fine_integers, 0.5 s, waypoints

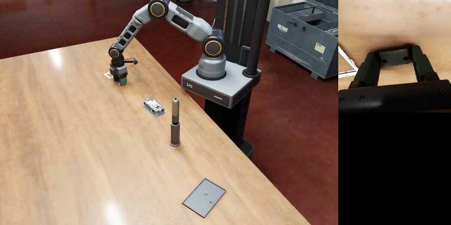R 311 -434 14, -1 0 -100, 20 98 -1, 58. Base. Camera 1279 721 934, -61 -50 -61, -63 77 0
31055,-43422,1448,-3208,-31144,82,5785,0,0,0

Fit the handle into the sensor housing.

31048,-43417,1435,-3184,-31158,73,5184,0,0,-3
